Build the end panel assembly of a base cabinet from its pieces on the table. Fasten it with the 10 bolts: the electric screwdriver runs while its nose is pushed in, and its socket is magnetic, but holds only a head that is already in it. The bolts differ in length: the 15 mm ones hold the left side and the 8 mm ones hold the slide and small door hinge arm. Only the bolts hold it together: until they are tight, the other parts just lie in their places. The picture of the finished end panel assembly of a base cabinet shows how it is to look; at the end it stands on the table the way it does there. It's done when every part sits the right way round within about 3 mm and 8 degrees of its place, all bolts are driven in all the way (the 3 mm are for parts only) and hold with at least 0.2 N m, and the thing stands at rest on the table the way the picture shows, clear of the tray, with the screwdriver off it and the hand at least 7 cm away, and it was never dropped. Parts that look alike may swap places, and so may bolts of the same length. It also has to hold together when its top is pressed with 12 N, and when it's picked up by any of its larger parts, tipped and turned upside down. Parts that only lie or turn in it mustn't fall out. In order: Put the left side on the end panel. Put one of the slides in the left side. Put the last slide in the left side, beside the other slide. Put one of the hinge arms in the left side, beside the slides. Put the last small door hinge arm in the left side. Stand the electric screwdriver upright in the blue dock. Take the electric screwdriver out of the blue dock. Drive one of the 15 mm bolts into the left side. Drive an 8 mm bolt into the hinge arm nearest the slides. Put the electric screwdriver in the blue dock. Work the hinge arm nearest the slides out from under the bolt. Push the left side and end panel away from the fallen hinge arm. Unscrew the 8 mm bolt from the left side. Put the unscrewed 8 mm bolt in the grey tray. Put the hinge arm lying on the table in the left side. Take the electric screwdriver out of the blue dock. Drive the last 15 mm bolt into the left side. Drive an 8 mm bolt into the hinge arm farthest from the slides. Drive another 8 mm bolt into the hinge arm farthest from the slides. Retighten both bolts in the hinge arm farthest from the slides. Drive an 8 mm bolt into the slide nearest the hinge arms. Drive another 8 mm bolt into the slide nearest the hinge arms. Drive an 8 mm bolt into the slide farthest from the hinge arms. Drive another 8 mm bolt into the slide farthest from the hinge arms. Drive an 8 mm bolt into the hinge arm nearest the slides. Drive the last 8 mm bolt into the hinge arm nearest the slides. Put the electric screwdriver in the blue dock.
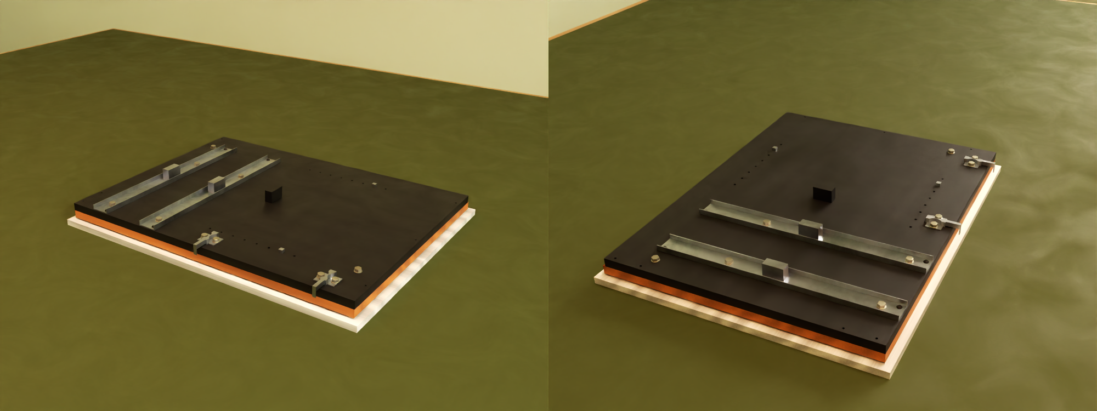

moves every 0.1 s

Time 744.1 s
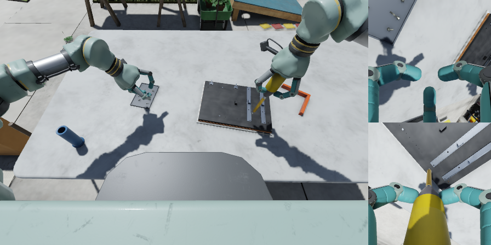C559 R567599343493600497599507516028t500476632i518511632m483511632e623548294 L461621362553584510550460576026t500521632i518490633m482489633e383565305 E500559

R549517491501495494500 L487505510474455509500m498499500
R540518492501496495500 L487505510476454509500t500503500i503498500m497499500
R528518494 L487505510478453510500m498499500
R518515496 L488506510479453510500t500503500i503499500m498498500
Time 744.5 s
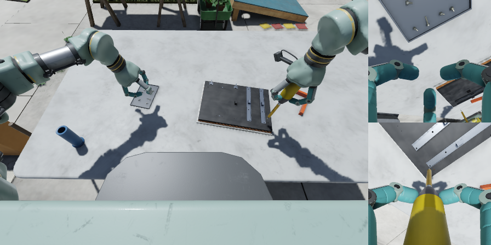C559 R583605340499600498598501521028t500476632i518511632m483511632e629549287 L457624366539592507505490599033t500524632i521488633m479488633e387562309 E500559

R509512497m525486479 L487506511481452511500i502499500m498499500
R504508498 L488506511483452511500t500503500i503498500m497498500
L487507510485451511500m498499500
L488507510486450511500t500503500i502498500m497498500
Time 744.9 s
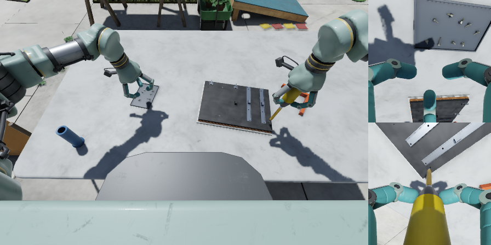C559 R586609340500600498598501521028t500476632i518511632m483511632e629550285 L453626369525597505457507590039t500527632i524486633m476486633e392561313 E500559

L487507510488450511500m498499500
L487507510490450511500
L486509510492452512500
L487511510493455511500
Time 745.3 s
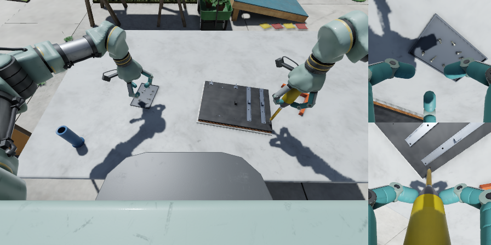C559 R586609340500600498598501521028t500476632i518511632m483511632e630550285 L449628372513599503421509560042t500529632i525485633m474485633e397561316 E500559

L489517508495462510500
L490522505497469508500
L494527502498478506500
L496527501499486504500
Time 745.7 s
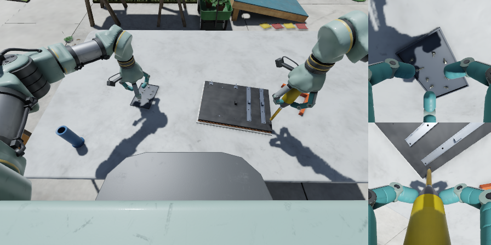C559 R586610340500600498598501521028t500476632i518511632m483511632e629550285 L445635375502600500402502522043t500529632i525485633m474485633e403563319 E500559

L498523500
L499518499
L499510499
hold
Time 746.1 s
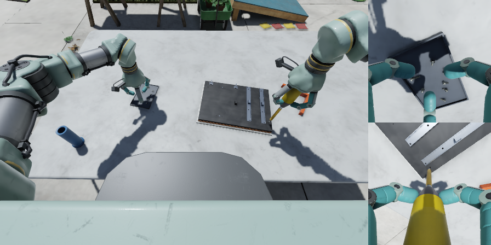C559 R586609340500600498598501521028t500476632i518511632m483511632e629550285 L445642375500600499401500515043t500529632i525485633m474485633e405567319 E500559

hold
hold
hold
hold
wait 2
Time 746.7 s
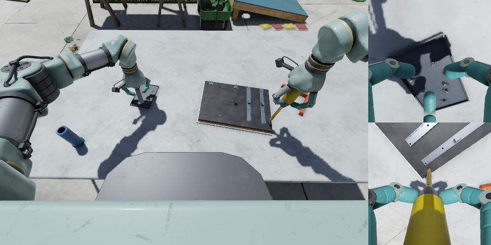C559 R586609340500600498598501521028t500476632i518511632m483511632e629550285 L445642375500600499401500515043t500529632i525485633m474485633e405567319 E500559

hold
hold
hold
hold
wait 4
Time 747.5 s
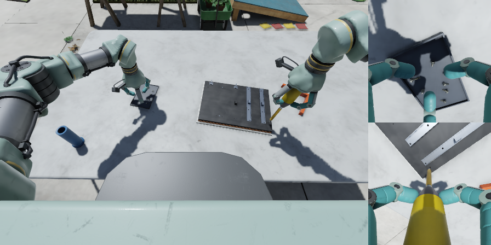C559 R586609340500600498598501521028t500476632i518511632m483511632e629550285 L445642375500600499401500515043t500529632i525485633m474485633e405567319 E500559

hold
hold
hold
hold
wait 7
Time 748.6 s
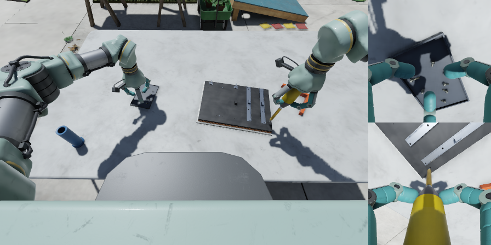C559 R586609340500600498598501521028t500476632i518511632m483511632e629550285 L445642375500600499401500515043t500529632i525485633m474485633e405567319 E500559

hold
hold
hold
hold
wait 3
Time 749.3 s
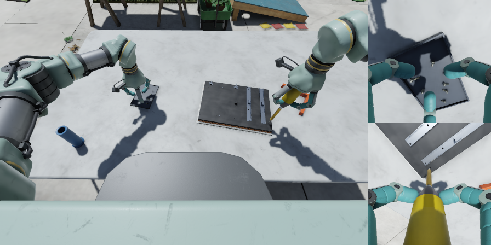C559 R586609340500600498598501521028t500476632i518511632m483511632e629550285 L445642375500600499401500515043t500529632i525485633m474485633e405567319 E500559

hold
hold
hold
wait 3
R499499498
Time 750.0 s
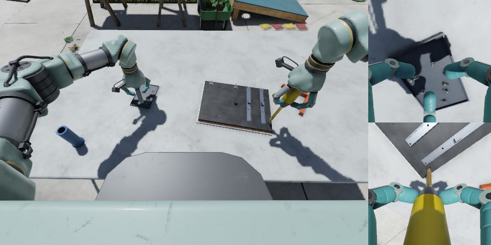C559 R586609340500600498598501521028t500476632i518511632m483511632e629550285 L445642375500600499401500515043t500529632i525485633m474485633e405567319 E500559

R500501498501500500500
R500504498
R501505499
R502505499501500501500
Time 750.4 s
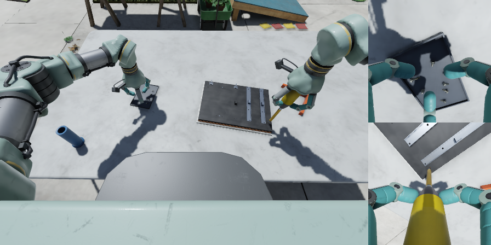C559 R586611340500600499598501521028t500476632i518511632m483511632e630551284 L445642375500600499401500515043t500529632i525485633m474485633e405567319 E500559

R502504499
R501503499
R499502498
R499501498
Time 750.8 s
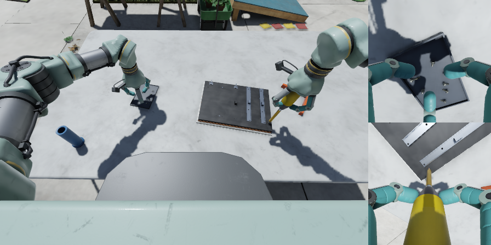C559 R587613340499600499598501521028t500476632i518511632m483511632e630552284 L445642375500600499401500515043t500529632i525485633m474485633e405567319 E500559

R499497499i473482474
R499497499i473482475
Ri474482475
hold
hold
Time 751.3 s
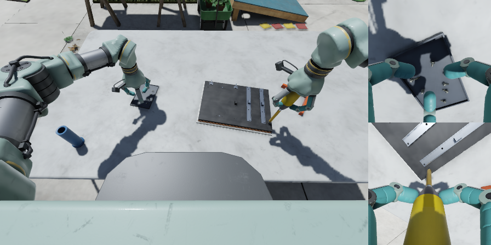C559 R587613340499600499598501521028t500476632i518511632m483511632e630552284 L445642375500600499401500516043t500529632i525485633m474485633e405567319 E500559

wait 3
Ri473483475
R499498499
R498498499
hold
R498499499
hold
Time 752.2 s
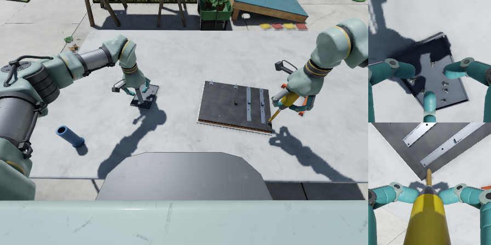C559 R587613340499600499598501521028t500476632i518511632m483511632e630552284 L445642375500600499401500515043t500529632i525485633m474485633e405567319 E500559

R499498498
hold
R500497497
hold
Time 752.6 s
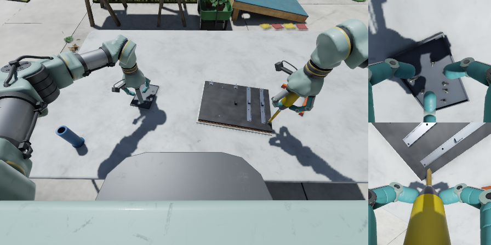C559 R587613340499600499598501521028t500476632i518511632m483511632e630552283 L445642375500600499401500515043t500529632i525485633m474485633e405567319 E500559

R501498498
R501498500
R500499501
hold
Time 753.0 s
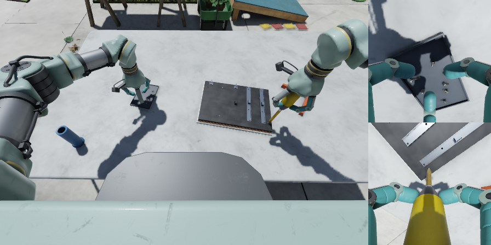C559 R587613340499600499598501521028t500476632i518511632m483511632e630552283 L445642375500600499401500515043t500529632i525485633m474485633e405567319 E500559

R497499500
R497498499i473482474
R497498498
R498498497i473482475
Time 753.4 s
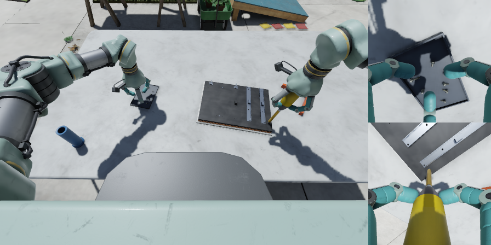C559 R587614340499600499598501521028t500476632i518511632m483511632e630552284 L445642375500600499401500515043t500529632i525485633m474485633e405567319 E500559

R499498498i474483475
R500498498
hold
hold
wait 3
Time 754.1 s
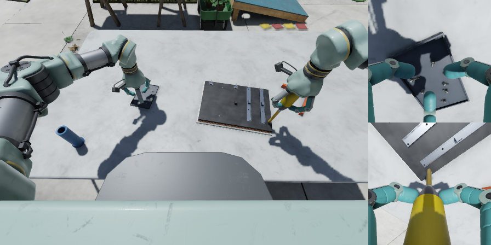C559 R587614340499600499598501521028t500476632i518511632m483511632e630552283 L445642375500600499401500515043t500529632i525485633m474485633e405567319 E500559

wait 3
R499499499
R499501499
R499503499
R498504499m524486480
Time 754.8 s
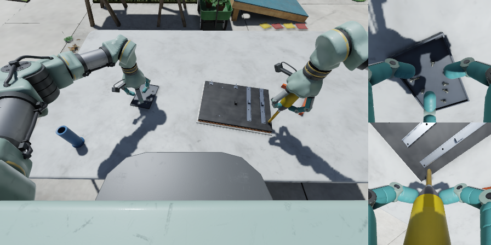C559 R587614340499600499598501521028t500476632i518511632m483511632e630553283 L445642375500600499401500515043t500529632i525485633m474485633e405567319 E500559

R499505498
R500506498
R501506498
R501505499
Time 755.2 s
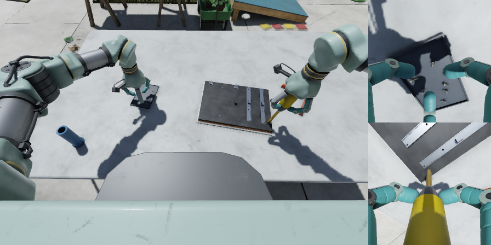C559 R587616340499600500598501521028t500476631i518511632m483511632e630553284 L445642375500600499401500515043t500529632i525485633m474485633e405567319 E500559

R500503500
R499503500
hold
R498503498i473482475
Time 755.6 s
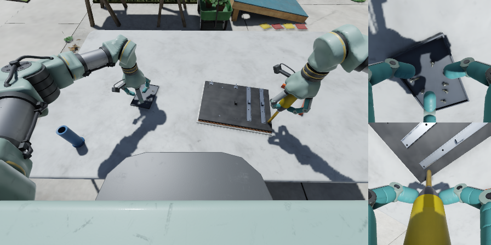C558 R587616340499600500598501521028t500476631i518511632m482511632e630553284 L445642375500600499401500515043t500529632i525485633m474485633e405567319 E500559

R499504498
Rm525487480
R500503498i474483476
R500503498
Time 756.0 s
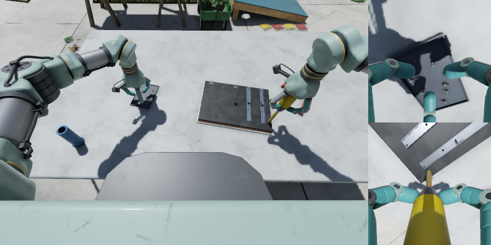C558 R587616340499600500598501521028t500476631i518511632m483511632e630554284 L445642375500600499401500515043t500529632i525485633m474485633e405567319 E500559

hold
R500504498
hold
hold
